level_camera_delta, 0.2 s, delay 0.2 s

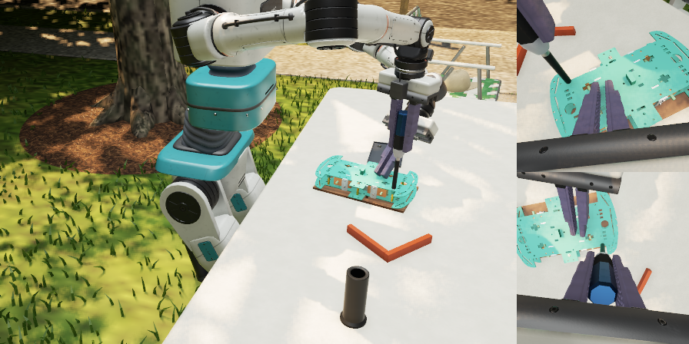R 326 489 1051, 1 100 0, 66 0 -75, 28. L 309 595 1113, -53 70 -47, -66 1 75, 9. Base. Camera 658, -1 47 88, 100 1 0

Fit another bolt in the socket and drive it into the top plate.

R499508500500500500490 L500503500500500500501 B500500500
